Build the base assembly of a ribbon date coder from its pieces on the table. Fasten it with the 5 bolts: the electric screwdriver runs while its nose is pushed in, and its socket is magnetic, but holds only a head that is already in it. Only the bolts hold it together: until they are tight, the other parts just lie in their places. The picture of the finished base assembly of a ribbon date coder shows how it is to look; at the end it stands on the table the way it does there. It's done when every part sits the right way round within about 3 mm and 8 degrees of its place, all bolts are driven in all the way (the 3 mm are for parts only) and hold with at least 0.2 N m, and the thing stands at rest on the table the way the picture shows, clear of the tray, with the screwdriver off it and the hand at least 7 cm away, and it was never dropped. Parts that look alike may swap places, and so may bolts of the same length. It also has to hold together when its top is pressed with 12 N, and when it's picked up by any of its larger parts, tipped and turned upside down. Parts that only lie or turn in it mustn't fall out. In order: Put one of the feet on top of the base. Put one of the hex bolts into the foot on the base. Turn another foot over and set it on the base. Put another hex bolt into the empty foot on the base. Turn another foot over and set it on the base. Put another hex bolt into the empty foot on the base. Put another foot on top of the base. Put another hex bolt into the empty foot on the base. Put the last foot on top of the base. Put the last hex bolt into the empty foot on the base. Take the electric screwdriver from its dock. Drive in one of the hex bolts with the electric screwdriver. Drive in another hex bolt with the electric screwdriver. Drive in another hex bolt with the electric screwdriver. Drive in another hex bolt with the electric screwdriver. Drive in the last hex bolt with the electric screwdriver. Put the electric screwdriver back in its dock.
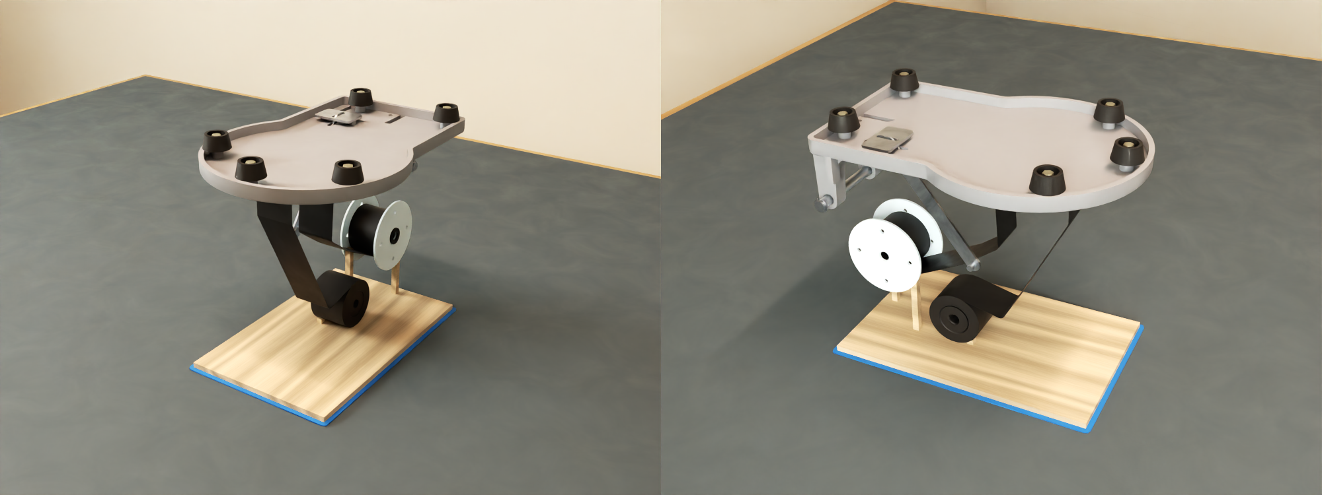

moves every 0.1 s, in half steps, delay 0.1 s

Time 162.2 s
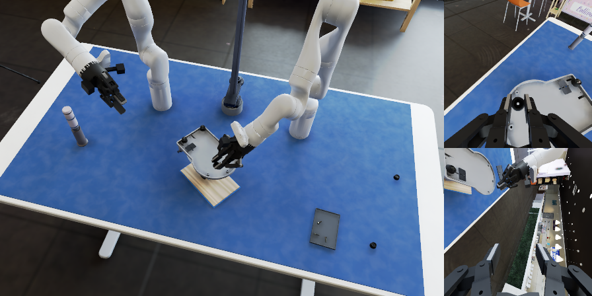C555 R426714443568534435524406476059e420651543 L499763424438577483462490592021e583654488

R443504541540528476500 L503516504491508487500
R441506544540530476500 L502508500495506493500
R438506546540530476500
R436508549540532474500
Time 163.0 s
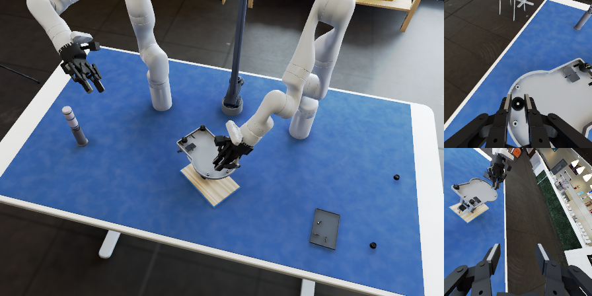C555 R397716462551551431463440429059e421651546 L500766424446582482469501595021e581654488

R430530552537544469500
R430534550537546469500
R430536550533546469500
R430540552529542472500
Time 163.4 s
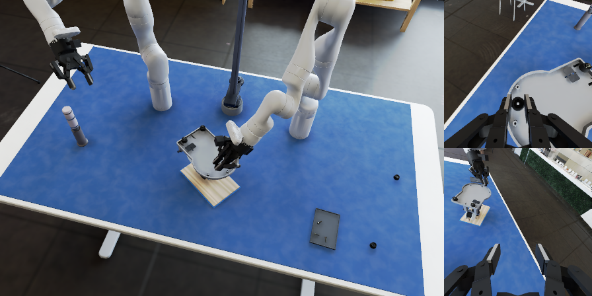C555 R380723472541559430429473435059e416651544 L500766424445582482469501595021e581654488

R430544552524538477500
R428552550519530480500
R430562548512520486500
R432572548507512493500
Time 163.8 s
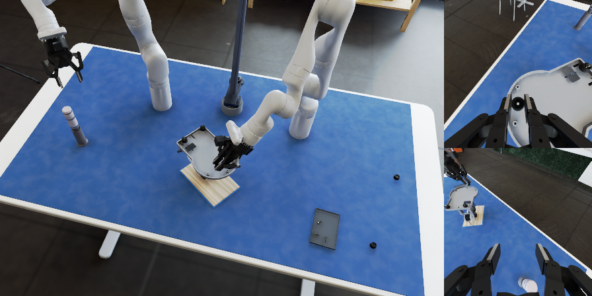C555 R364734483533564430412495454059e405654540 L500766424445582482469501595021e581654488

R438576546504506497500
R443582543
R450588538
R455592533
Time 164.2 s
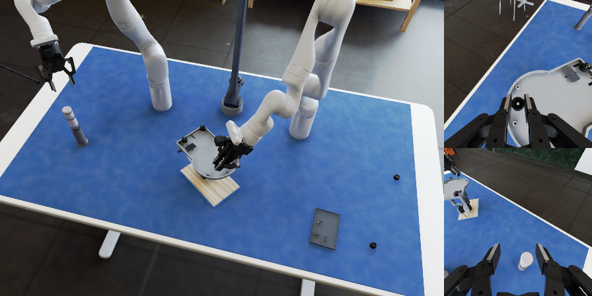C555 R352748491532564430410498457059e391659537 L500766424445582482469501595021e581654488

R461596528
R468600524
R475604521
R481602516
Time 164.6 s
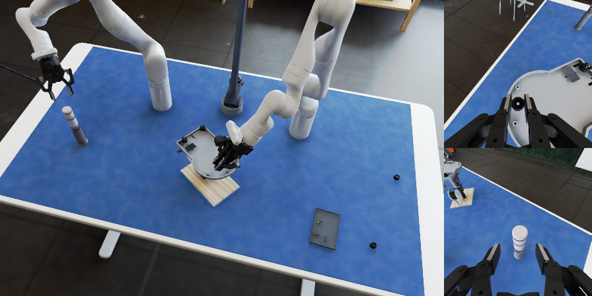C555 R343769498532564431410498457059e373668536 L500766424445582482469501595021e581654488

R487592509
R491574506
R494552503
R496530503
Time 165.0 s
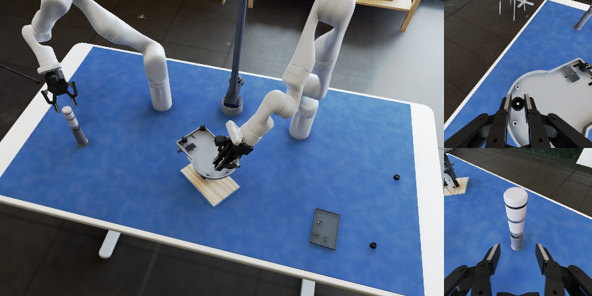C555 R340790500532564431410499457059e357681536 L500766424446582482469501595021e581654488

R498512500
hold
hold
hold
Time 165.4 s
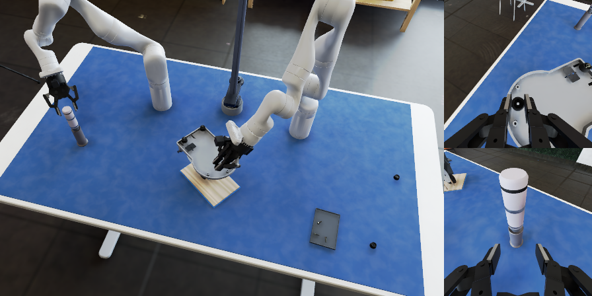C555 R340793500532564431410498457059e357681536 L500766424446582482469501595021e581654488

hold
hold
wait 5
L494502499
L487506496
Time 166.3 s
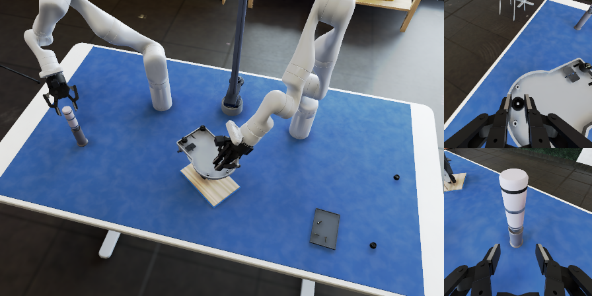C555 R340793500532565431410498457059e357681536 L500766424446582482469501595021e581654488

L477510494
L470514491e476508482
L468520492
L474520491
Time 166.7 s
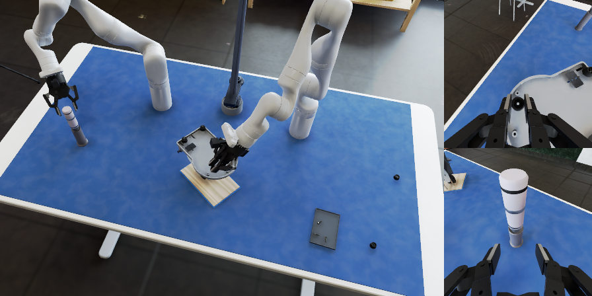C555 R340793500532565431410498457059e357681536 L495768423446582482469500595021e577655485

L483518495
L489512498
L496510501
L500506500
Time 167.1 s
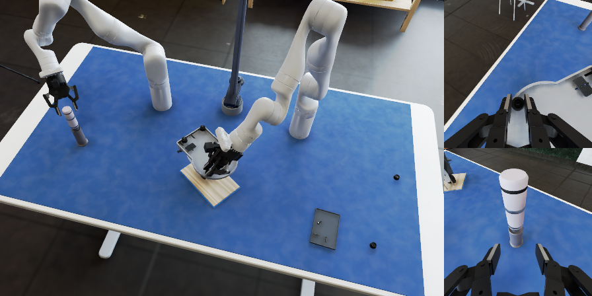C555 R340793500532565431410498457059e357681536 L491772422446582482469501595021e574657480

L502504498
hold
hold
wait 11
L502502500500500500514
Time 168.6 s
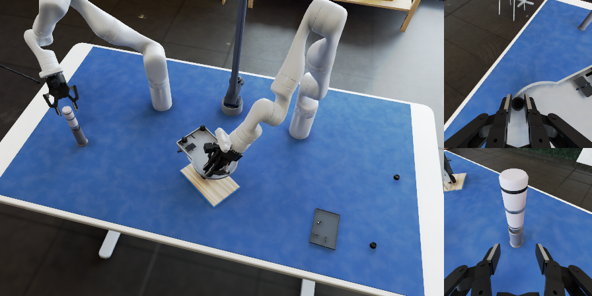C555 R340793500532565431410498457059e357681536 L491772422445582482469501595021e574657480

L502502500500500500513
hold
L498500500
L500498500
